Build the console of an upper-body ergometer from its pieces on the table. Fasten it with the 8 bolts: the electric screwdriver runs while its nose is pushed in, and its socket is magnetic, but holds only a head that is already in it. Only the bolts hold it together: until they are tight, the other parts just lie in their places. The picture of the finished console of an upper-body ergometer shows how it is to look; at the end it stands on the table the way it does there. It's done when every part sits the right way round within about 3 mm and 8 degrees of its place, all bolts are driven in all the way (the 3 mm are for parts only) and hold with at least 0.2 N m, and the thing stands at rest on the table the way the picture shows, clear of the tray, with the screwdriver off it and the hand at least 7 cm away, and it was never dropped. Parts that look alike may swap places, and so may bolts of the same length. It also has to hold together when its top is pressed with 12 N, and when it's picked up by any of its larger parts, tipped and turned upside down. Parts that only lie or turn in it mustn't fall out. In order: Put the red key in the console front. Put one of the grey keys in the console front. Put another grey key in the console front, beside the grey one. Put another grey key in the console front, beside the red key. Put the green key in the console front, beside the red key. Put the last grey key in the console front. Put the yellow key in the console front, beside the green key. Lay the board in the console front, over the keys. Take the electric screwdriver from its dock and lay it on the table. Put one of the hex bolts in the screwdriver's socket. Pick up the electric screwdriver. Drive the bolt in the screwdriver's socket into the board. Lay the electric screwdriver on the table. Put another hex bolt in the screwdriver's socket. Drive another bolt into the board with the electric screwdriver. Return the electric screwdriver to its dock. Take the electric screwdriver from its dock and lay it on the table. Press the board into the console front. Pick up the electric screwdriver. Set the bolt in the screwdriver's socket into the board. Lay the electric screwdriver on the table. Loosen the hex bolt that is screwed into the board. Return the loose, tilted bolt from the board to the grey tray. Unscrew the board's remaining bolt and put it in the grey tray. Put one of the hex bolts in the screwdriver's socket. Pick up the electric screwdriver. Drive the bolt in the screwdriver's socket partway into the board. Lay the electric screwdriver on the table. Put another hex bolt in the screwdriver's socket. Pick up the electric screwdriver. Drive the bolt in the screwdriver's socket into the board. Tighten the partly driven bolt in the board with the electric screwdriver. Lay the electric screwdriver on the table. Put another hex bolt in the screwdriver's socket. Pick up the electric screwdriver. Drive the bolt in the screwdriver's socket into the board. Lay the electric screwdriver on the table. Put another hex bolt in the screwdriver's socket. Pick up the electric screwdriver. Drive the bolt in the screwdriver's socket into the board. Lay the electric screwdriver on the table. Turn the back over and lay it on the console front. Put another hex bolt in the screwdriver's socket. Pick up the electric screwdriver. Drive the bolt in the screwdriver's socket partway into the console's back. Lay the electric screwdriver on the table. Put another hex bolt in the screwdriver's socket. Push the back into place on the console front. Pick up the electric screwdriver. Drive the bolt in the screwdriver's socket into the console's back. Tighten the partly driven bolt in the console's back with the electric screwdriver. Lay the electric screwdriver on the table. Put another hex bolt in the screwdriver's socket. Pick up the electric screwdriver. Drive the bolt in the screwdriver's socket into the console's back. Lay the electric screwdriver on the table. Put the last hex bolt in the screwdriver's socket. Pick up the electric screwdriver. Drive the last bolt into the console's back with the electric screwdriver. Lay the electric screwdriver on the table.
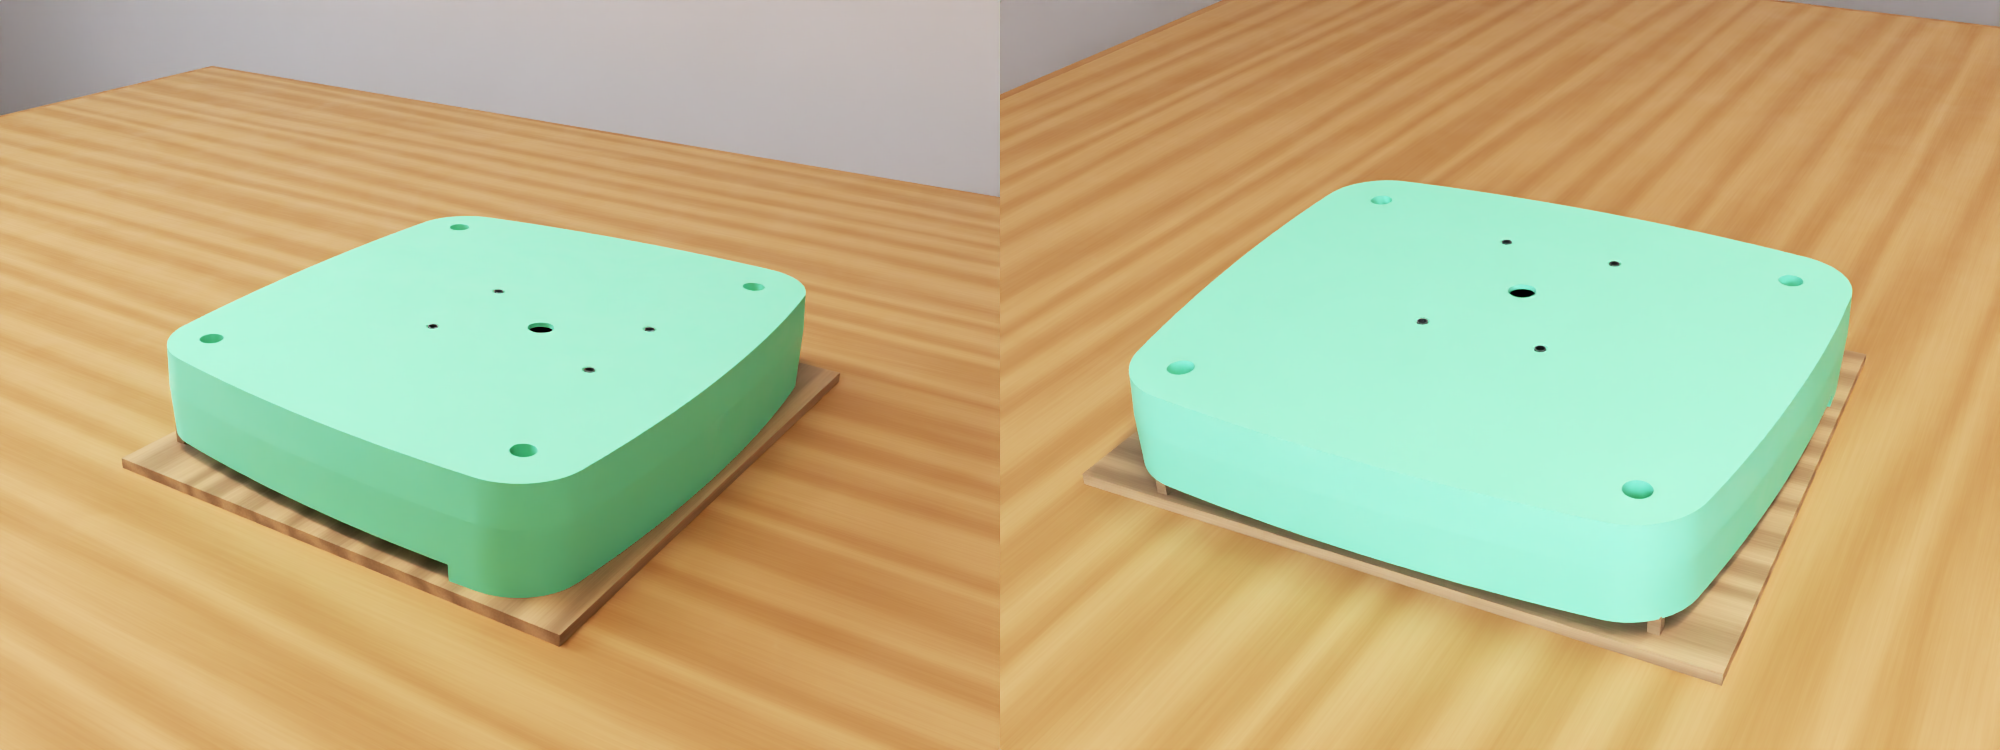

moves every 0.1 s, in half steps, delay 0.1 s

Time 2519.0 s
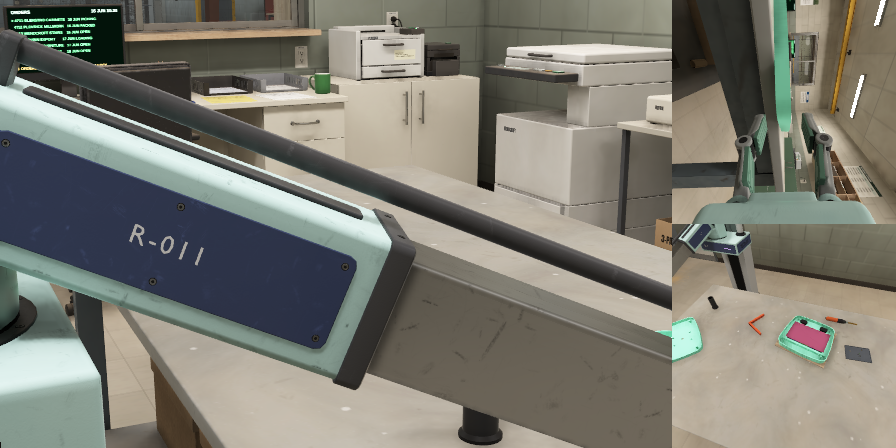C513 R640616467458498591499400497045e643606412

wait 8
R496500506
R491500516
R486502525
R485502532497500499500
R485502532
